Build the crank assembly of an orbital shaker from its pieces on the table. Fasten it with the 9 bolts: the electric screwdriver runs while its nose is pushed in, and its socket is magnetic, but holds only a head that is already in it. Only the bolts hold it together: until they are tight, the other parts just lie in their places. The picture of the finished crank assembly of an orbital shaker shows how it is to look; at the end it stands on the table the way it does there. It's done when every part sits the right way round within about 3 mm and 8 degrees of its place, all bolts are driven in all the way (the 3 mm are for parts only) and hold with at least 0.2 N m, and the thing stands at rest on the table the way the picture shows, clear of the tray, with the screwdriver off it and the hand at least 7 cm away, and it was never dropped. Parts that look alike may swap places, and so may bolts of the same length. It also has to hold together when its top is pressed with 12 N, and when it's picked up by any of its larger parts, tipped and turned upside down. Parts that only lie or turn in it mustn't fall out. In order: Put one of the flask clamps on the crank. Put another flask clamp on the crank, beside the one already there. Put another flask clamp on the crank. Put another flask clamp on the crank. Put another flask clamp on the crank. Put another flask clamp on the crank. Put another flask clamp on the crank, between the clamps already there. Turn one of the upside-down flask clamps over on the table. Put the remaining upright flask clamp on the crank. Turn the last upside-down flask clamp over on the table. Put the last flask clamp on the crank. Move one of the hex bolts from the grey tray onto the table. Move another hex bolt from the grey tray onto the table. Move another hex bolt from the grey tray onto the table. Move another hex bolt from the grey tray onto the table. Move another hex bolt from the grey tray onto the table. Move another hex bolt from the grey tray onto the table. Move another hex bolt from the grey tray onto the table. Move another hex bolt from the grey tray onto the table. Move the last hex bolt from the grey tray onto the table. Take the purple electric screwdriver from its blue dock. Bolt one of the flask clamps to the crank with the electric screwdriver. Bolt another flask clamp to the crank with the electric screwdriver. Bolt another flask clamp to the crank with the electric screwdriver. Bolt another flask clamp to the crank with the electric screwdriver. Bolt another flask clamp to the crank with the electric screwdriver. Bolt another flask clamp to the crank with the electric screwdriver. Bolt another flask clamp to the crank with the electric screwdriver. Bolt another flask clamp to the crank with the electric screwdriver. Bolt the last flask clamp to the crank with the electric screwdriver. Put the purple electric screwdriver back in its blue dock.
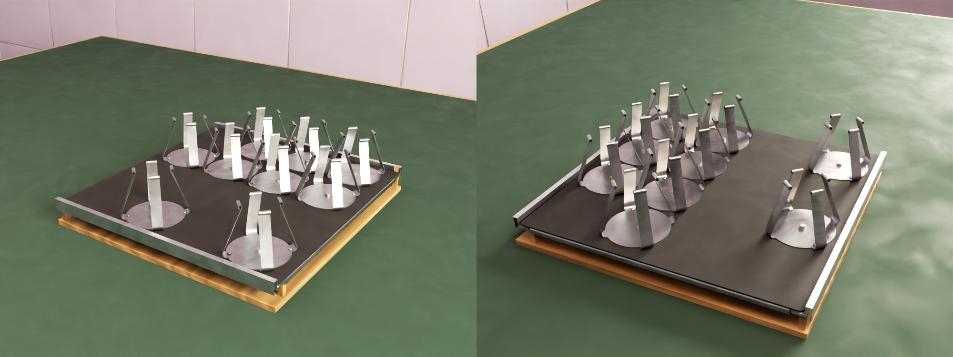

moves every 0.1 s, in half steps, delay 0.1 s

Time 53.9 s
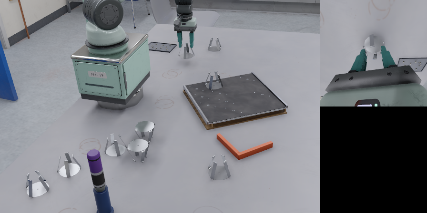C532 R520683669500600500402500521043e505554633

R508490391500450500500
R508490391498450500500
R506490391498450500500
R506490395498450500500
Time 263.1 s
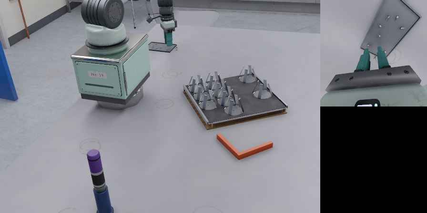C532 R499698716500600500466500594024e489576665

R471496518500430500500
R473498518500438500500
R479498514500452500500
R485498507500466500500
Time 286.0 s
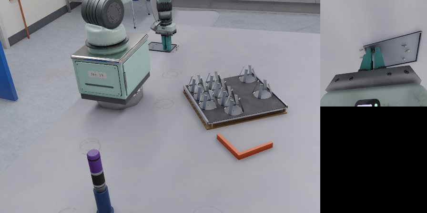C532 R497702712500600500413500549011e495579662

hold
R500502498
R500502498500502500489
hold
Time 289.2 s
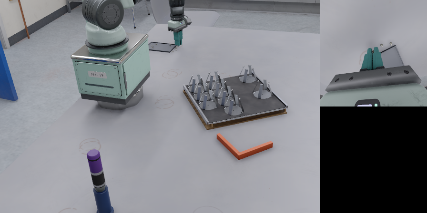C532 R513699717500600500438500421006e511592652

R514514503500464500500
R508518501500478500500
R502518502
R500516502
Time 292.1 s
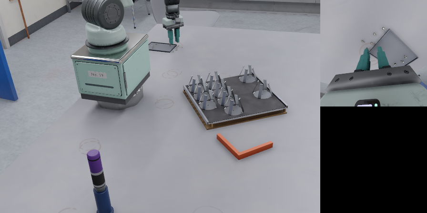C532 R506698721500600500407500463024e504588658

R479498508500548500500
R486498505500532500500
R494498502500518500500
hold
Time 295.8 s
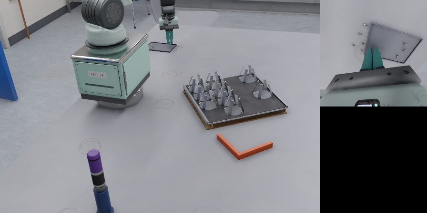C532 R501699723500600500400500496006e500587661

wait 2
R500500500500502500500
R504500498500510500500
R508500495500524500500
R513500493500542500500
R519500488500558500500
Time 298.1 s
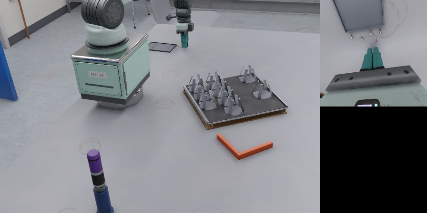C532 R520701712500600500540500591006e496582663

R500514500
R500510500
hold
hold
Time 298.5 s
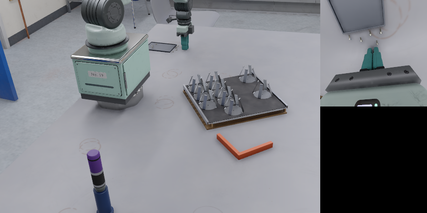C532 R520704712500600500541500591006e496584663

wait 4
R500500500500502500514
R500500500500502500505
hold
hold
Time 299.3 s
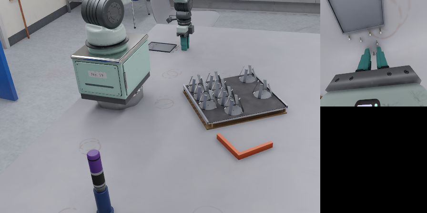C532 R520704712500600500541500591020e496584663

hold
hold
hold
R500490502
R498476502500500500513
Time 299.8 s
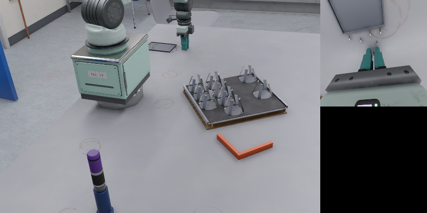C532 R520704712500600500541500591011e496584663

R480470506500504500500
R459478509500508500500
R433488515500514500500
R413492519500520500500e450478522
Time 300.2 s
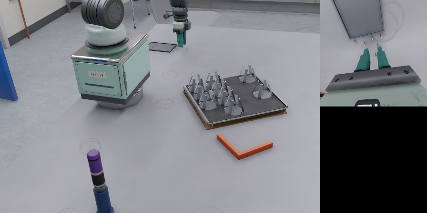C532 R515699713500600500545500589024e493580664

R397494522500524500500
R395494520500524500500
R399494520500524500500
R405492521500522500500
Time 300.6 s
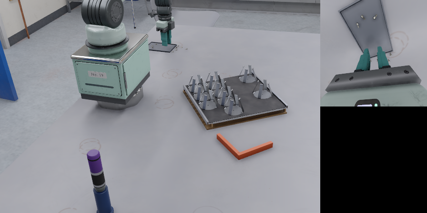C532 R492697718500600500561500580024e477574670

R425496518500516500500
R449496512500510500500
R472498506500506500500
R490498503
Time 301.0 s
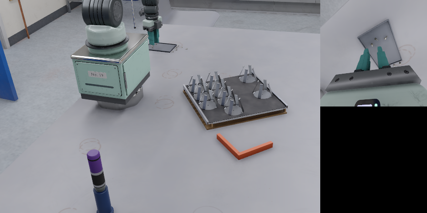C532 R480697720500600500567500574024e469573673

R498500500
hold
hold
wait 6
R500500500500500500487
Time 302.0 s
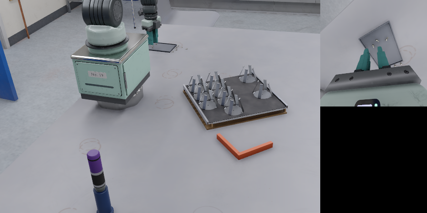C532 R480696720500600500567500574024e468572673

R500510500
R500520500
R500526500
R500522500
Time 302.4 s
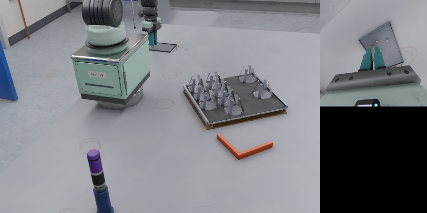C532 R480699720500600500567500574011e468574673

R500518500
R500514500
R500510500
R502508500
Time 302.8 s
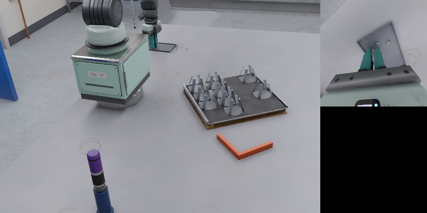C532 R480703720500600500567500574011e469577675

R502504500
hold
R500500500500500500489
hold
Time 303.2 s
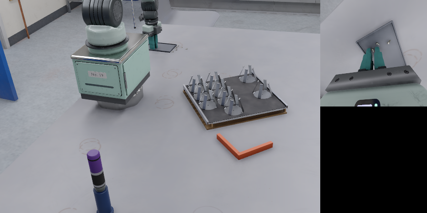C532 R480703720500600500567500574011e469578675

hold
hold
hold
R500492500
R500484500
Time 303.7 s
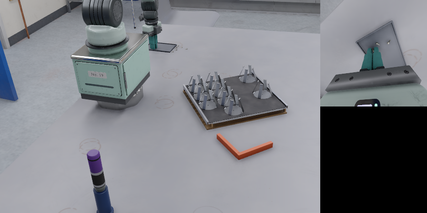C532 R480703720500600500567500574006e469578675

R500478500
R500482498
R500488500
hold
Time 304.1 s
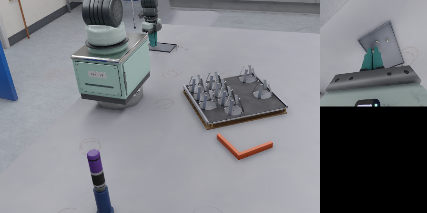C532 R480699720500600500567500574006e469575674

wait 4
R500500500500498500500
R504500498500488500500
R508500495500474500500
R515500491500454500500
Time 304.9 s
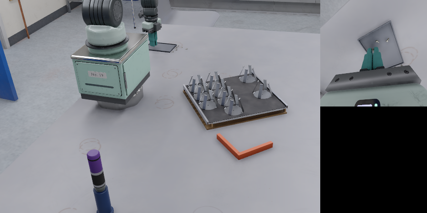C532 R480699720500600500565500576006e469575674

R519500486500440500500
R525502484500430500500
R527502484500424500500e551502480
R527500484498422500500
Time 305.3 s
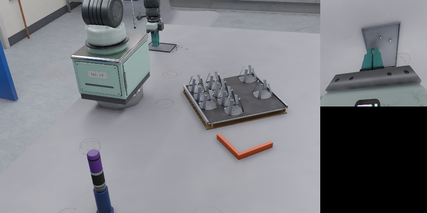C532 R484699718500600500531499595006e475574671

R527500484498422500500
R527500486500422500500
R529500484500422502500
R529498484500422500500
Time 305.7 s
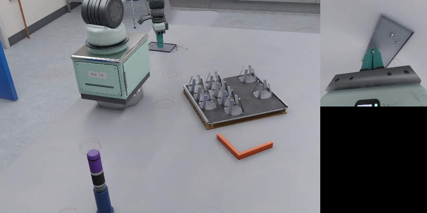C532 R490699714500600500469500595006e487575666

R529498484500420500500
R527498486500420500500
R527500484500422500500
R525500486500422500500
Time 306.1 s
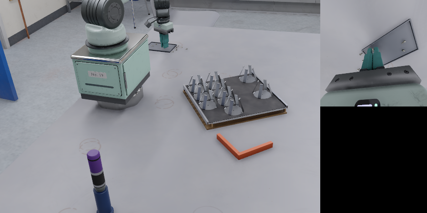C532 R495699712500600500428500569006e494576662

R525500486500422500500
R525500486500422500500
R527502486500420500500e542516469
R527502486500420500500
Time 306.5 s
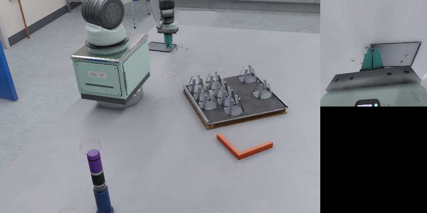C532 R501699709500600500402500521006e501578656

R527502486500422500500
R527500486500422500500
R529500484500422500500
R527500482500422500500
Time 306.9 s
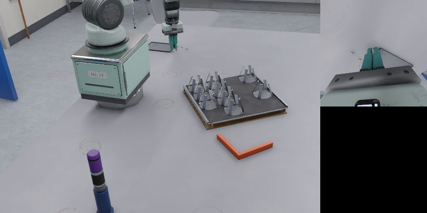C532 R507699706499600500409500459006e511582648

R527502482500422500500
R525502484500426500500
R523504488500434500500
R515508493500454498500
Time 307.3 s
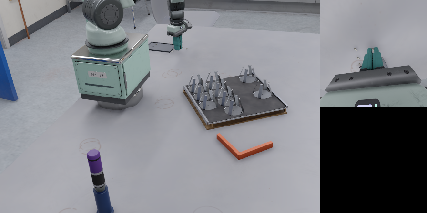C532 R512700702499600500438500422006e515584644

R512516495500470498500
R504520498500486500500
R500518500e508520497
R500512500
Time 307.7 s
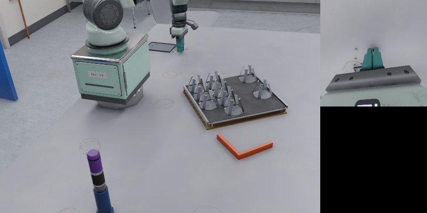C532 R514702701500600500459500409006e517587642

R500506500
R500504500
hold
R500500500500498500500
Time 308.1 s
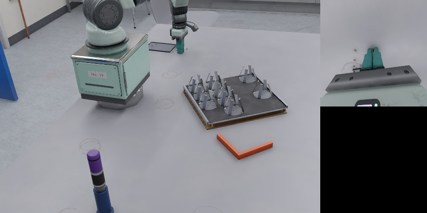C532 R514704701500600500458500409006e518589642

hold
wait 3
R500500500500500500514
R500500500500500500505
hold
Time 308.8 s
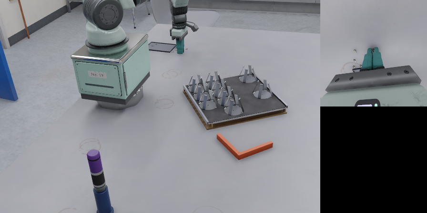C532 R514704701500600500459500409006e518589642

hold
hold
R500488500
R498476502500500500513
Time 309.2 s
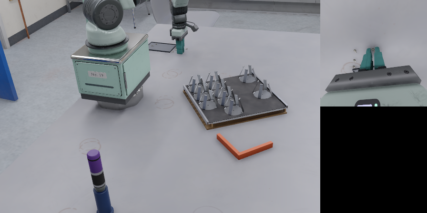C532 R514704701500600500459500409011e518589642

R487472509500496500500
R473478518500492500500
R452488534500486500500
R435496547500480500500
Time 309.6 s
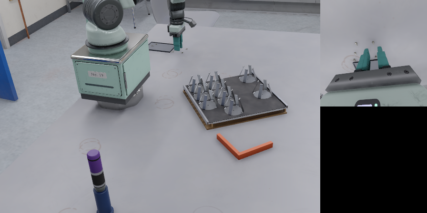C532 R509699705500600500464500407024e515586644

R424500556500476500500
R418498558500474500500
R418496556500474500500
R418494556500474500500
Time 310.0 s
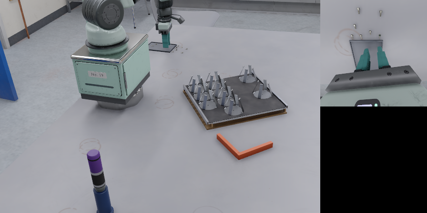C532 R495698715500600500479500402024e509588652

R424494554500478500500
R433494547500480500500
R453496536502486500500e476516524
R468498525502490500500
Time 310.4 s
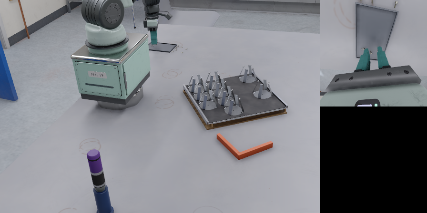C532 R480697725500600500495500400024e501590662

R487500511
hold
hold
hold
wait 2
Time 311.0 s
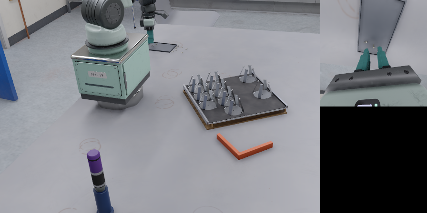C532 R477697727500600500497500400024e498592664

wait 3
R500504500500498500490
R500512498
R500520498
R502522500
R502518500
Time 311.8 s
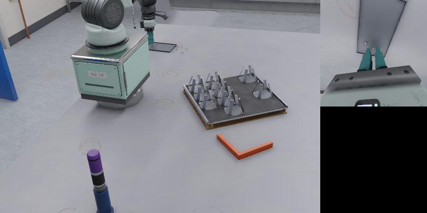C532 R477699727500600500498500400014e498593664

R500514500
R500510500
R500508498
hold
